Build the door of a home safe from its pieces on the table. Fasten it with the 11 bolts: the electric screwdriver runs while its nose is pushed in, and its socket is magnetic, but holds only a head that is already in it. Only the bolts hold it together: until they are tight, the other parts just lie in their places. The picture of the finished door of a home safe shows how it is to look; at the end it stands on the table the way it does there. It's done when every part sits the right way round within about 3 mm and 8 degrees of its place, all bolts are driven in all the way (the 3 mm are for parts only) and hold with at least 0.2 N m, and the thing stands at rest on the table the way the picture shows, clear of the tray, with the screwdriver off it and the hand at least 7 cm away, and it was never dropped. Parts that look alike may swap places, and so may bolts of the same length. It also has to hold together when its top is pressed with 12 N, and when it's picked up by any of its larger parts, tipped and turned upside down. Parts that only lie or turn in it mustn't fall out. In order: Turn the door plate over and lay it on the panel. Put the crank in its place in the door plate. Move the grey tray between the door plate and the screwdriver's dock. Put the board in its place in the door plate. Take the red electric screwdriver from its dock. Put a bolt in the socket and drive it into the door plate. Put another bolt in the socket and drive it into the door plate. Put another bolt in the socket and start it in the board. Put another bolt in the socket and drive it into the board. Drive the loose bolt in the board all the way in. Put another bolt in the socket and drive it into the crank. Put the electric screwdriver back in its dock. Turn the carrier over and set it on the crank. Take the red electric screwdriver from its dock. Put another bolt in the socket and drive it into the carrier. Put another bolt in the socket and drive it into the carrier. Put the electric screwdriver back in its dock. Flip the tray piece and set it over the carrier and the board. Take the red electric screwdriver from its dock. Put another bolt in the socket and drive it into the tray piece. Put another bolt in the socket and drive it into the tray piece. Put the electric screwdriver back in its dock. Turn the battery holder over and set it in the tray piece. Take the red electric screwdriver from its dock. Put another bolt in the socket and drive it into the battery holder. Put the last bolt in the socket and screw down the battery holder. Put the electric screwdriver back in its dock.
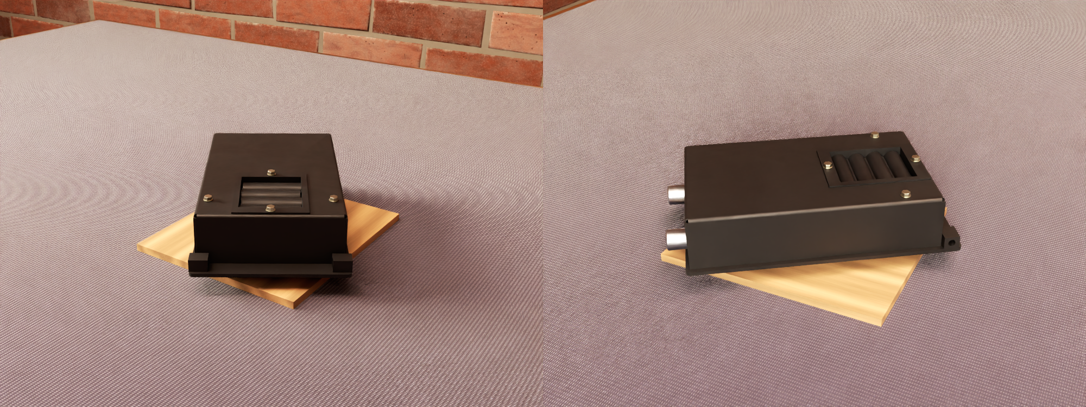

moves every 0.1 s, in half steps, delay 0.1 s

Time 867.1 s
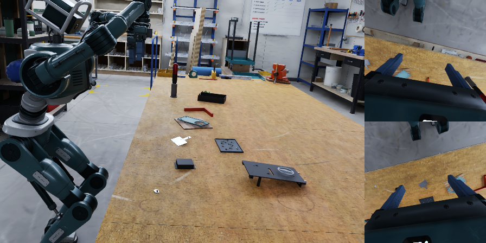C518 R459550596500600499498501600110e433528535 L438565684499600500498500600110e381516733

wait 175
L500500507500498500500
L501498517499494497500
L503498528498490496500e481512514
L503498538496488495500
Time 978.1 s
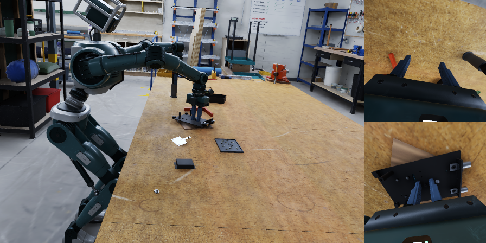C518 R525630650497600501578503438022e474548603 L496602745499600499498501600072e441556797

R500498500
R500490500
R500474500
R500458500
R503454499
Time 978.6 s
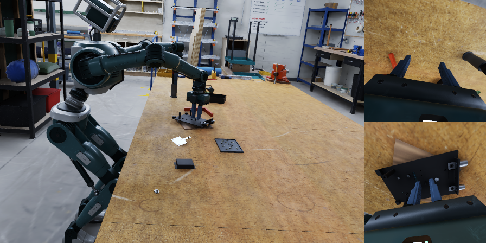C518 R525625650497600501578503438022e473545603 L496602745499600499498501600072e441556797

R503462499
R500476500
hold
hold
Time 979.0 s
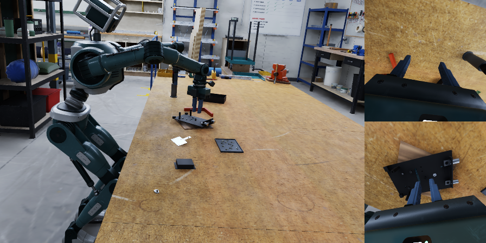C518 R525619650497600501578503438022e472543602 L496602745499600499498501600072e441556797

hold
hold
R500500500
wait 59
R497500491500508500500
R496502478500518500538
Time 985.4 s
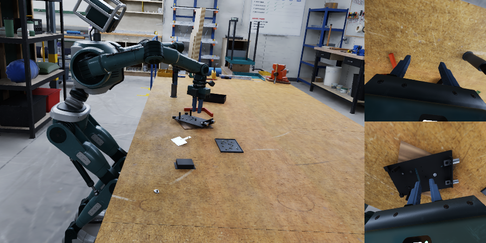C518 R525619650497600501578503437022e472543602 L496602745499600499498501600072e441556797

R489502459500534500500
R484502441498548499500e482496447
R480500425497560501500
R478502411499572502500e469504424
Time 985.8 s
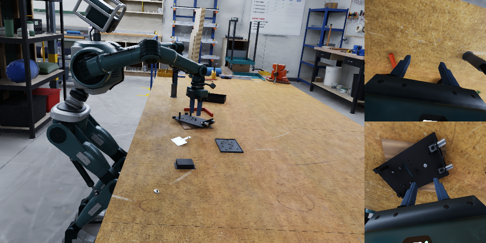C518 R522619637498600500551502414051e468541591 L495602745499600499498501600072e441556797

R476502402500578500500e463510415
R476504402498576499500e459516417
R475502407497574501500
R474502413499572502500e457518435
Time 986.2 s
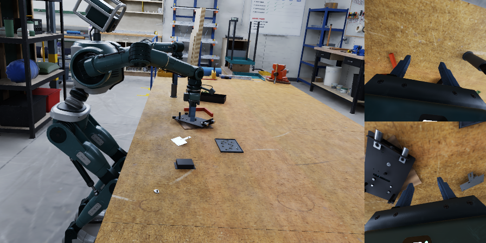C518 R517620616498600501496501400060e459543574 L496602745499600499498501600072e441555797

R476502410497574501500
R477504405497576501500e451520443
R478502406498578499500e447526446
R477502405500578500500
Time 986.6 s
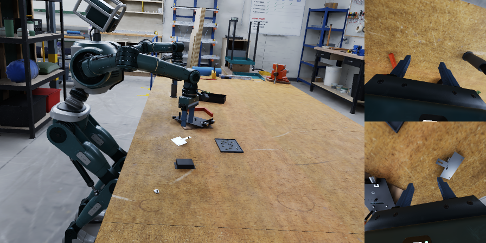C518 R512620596499600501442500418060e448548561 L495602746499600499498501600072e441556797

R478500406499578502500e449522457
R478500406497578501500
R476502410497574501500
R475502411500572500500
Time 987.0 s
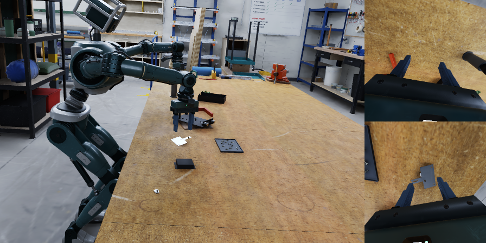C518 R507621578499600500409499458060e440552554 L496602745499600499498501600072e441556797

R476500410500572500500
R474502406497576501500
R474504406497576501500
R473504407498576499500
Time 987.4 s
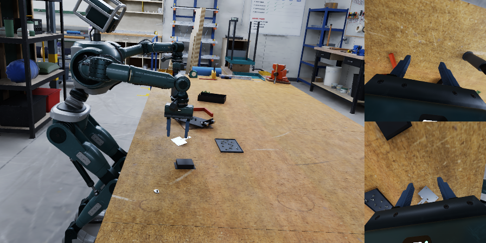C518 R502621558499600500401499513060e430555548 L496602745499600499498501600072e441556797

R473502410500574500500
R475502411500572500500
R475504411499572502500
R473502407497576501500
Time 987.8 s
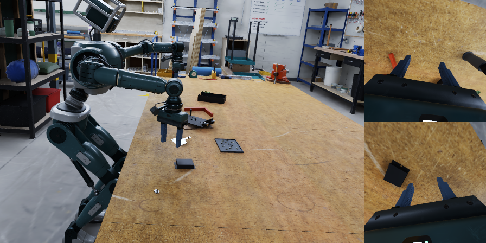C518 R496622538500600500423500564060e422559545 L496602745499600499498501600072e441556797

R474502406498578499500
R475504407498576499500
R478504418500566500500
R482500430500556500500
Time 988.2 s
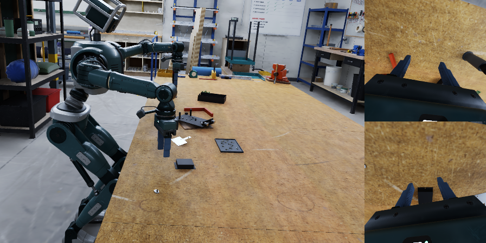C518 R490622518500600500471500596060e420560544 L496602745499600499498501600072e441556797

R488500449498542499500
R493500464497526501500
R498500482499512502500
R499500494500504500500
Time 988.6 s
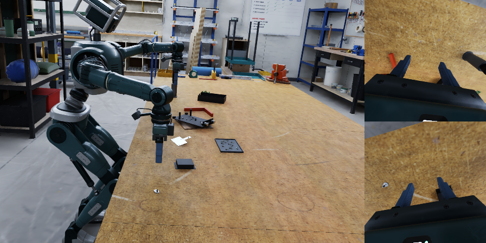C518 R488622508499600500498500600060e423561545 L496602745499600499498501600072e441556797

hold
hold
hold
B500499500
B500495500
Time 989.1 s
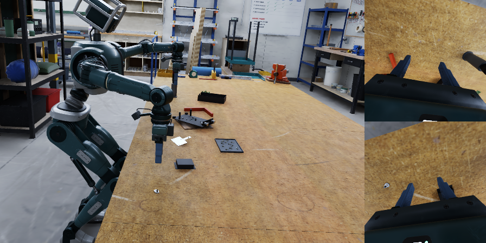C518 R488622508500600500498500600060e423561545 L496602745499600499498501600072e441556797

B500489500
B500482500
B500476500
B500472500
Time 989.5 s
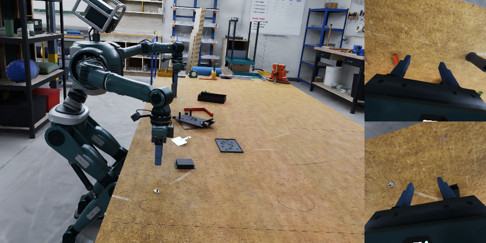C518 R488622502500600500498500600060e423561540 L496602740499600499498501600072e442556792

B500469500
B500467500
B500466500
B500468500
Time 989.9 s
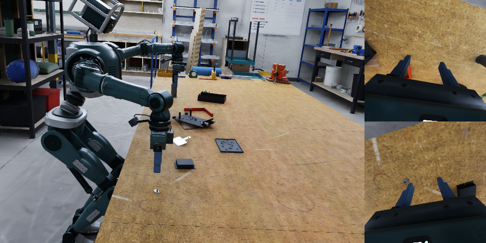C518 R488622486500600500498500600060e423561523 L496602724499600499498501600072e442556775

B500471500
B500475499
B500480499
B500487500
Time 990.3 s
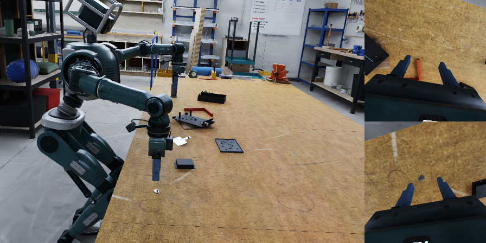C518 R488622474500600500499500600060e423561512 L496602712499600500498500600072e442556764

B500494501
hold
hold
hold
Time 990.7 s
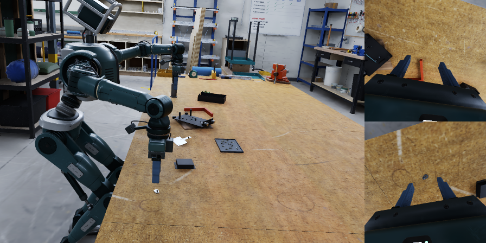C518 R488622473500600500498500600060e424561510 L496602711499600499498501600072e442556763

hold
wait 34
R500500500500498500460
R500500500500488500460
R500500500500474500461
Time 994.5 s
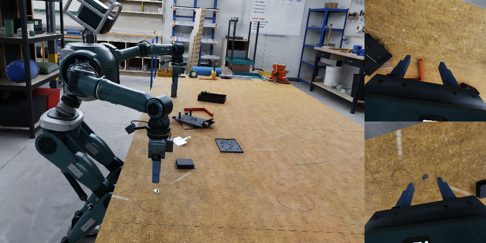C518 R488622473500600500497500600050e424561511 L496602711499600499498501600072e442556763

R501502498500454500500
R501502498500438500500
R501502498500426500500
R501504498500420500500
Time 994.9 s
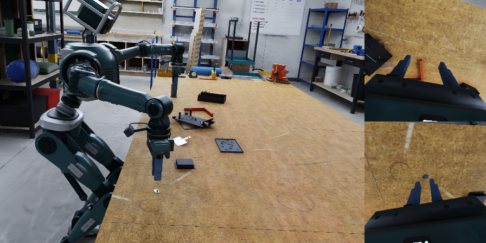C518 R488622473500600500460500591016e424561511 L496602711499600499498501600072e442556763

R501504498500418500500
R501502498500418500500
R501502498498420499500
R501502498498422499500
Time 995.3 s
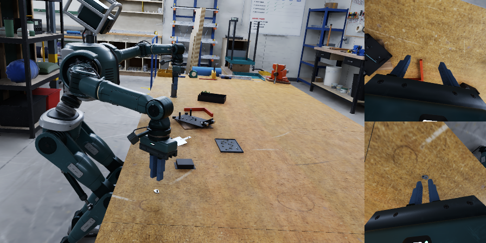C518 R489623473500600500414500551016e425562511 L496602711499600499498501600072e442556763

R499504497500422500500
R501504498500420500500
R503502499500418500500e503494502
R501502498500418500500
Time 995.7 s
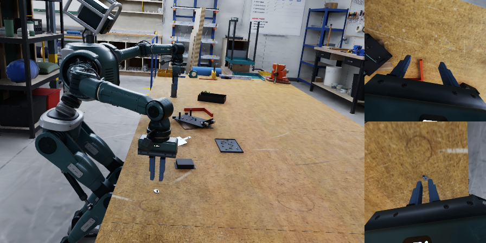C518 R489624472501600500400501502016e425562511 L496602711499600499498501600072e442556763

R501502498500420500500
R501502498500422500500
R501502498500422500500
R501502498500420500500
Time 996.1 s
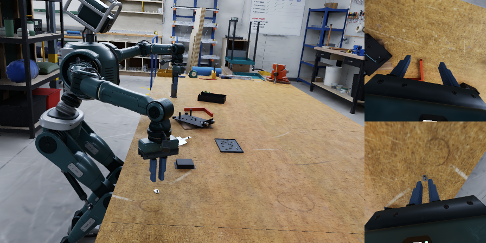C518 R489624472500600501421501438016e426562511 L496602711499600499498501600072e442555763

R501504498500418500500
R501504498500418500500
R501502498498418499500
R501502498498418499500
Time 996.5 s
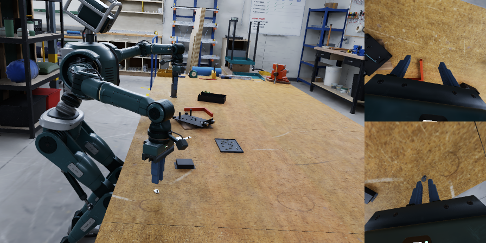C518 R490625472500600501472501404016e426562511 L496602711499600499498501600072e442555763

R501504498500420500500
R501504498500424500500
R501502498500424500500e503496502
R501502498500420500500
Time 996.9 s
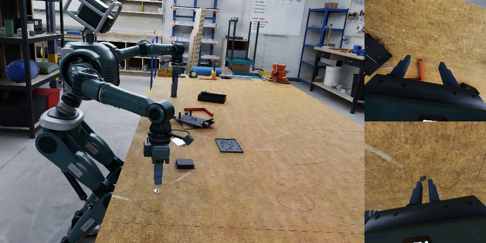C518 R490626471500600501531501405016e427563511 L496602711499600499498501600072e442555763

R501502498500418500500
R499504497500418500500
R499504497500420500500
R501502498500422500500
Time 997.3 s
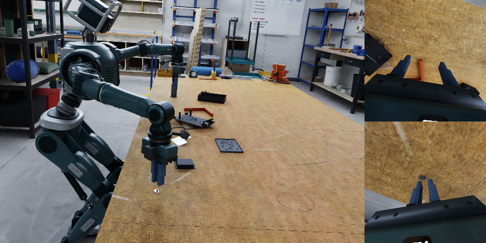C518 R490626471500600501575501434016e427563512 L496602711499600499498501600072e442555763

R501502498500422500500
R501502498500420500500
R501502498500418500500
R501504498500420500500
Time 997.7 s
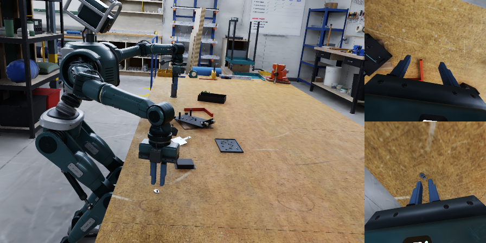C518 R490627471500600501600500496016e428564512 L496602711499600499498501600072e442555763

R500508500500434500500
R500512500500450500500
R500512500500472500500
R500510500500488500500
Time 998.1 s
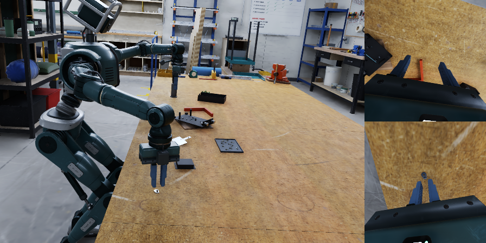C518 R490628470500600500593500537016e428564512 L496602711499600499498501600072e442555763

R500506500500496500500
hold
hold
hold
hold
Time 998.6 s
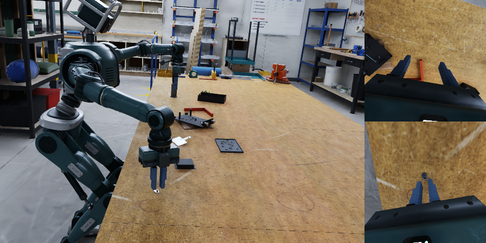C518 R490630470500600500591500542016e428565512 L496602711499600499498501600072e442555763

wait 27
R500500500500500500494
R502502501499496502500
R502506501499492502500
R501508503500490500500
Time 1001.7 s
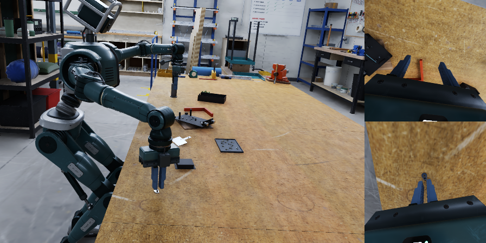C518 R490630471499600500589501545010e429565512 L496602711499600499498501600072e442555763

R501508503500492500500
R502506501500494500500
R502508501
R500508500
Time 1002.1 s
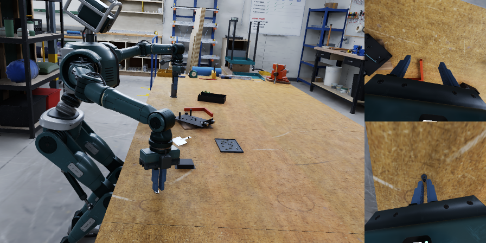C518 R490632471499600500587501549010e429565512 L496602711499600499498501600072e442555763

R500508500
R500508500
R498508499
R498508499
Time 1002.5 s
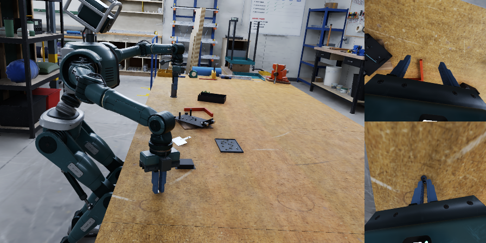C518 R490634471499600500587501549010e429566512 L496602711499600499498501600072e442555763

R500508500
R500500500
hold
hold
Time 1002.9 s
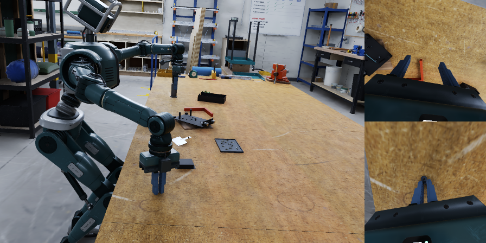C518 R490634471499600500587501549010e429566512 L496602711499600499498501600072e442555763

hold
hold
hold
hold
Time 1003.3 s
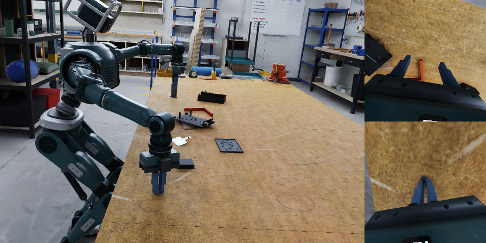C518 R490634471499600500587501549010e429566512 L496602711499600499498501600072e442555763

R500500500500500500491
hold
hold
hold
hold
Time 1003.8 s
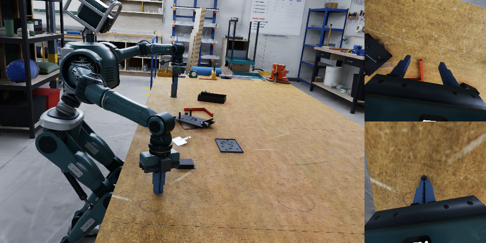C518 R490634471499600500587501549003e429566512 L496602711499600499498501600072e442555763

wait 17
R500498500
R501488498
R502478501
R503466507
R506462521500496500500
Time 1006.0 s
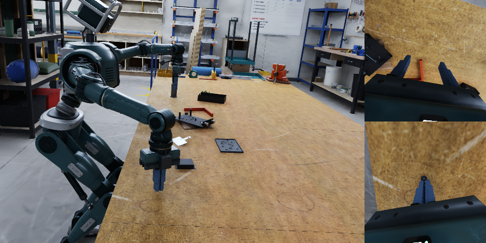C518 R490630471499600500587501549003e428565512 L496602711499600499498501600072e442555763

R514470548501490498500
R521480574502486497500
R523490592502482497500
R523496602502480497500
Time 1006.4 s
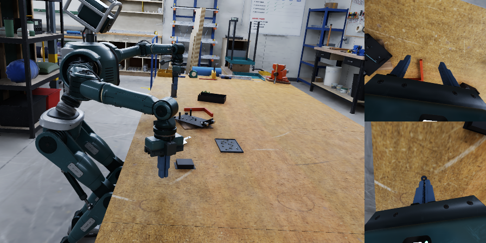C518 R494625483501600500583499556003e424564511 L496602711499600499498501600072e442555763

R525496600502480497500
R526494599503480495500
R527494604503480495500
R526496609502480497500
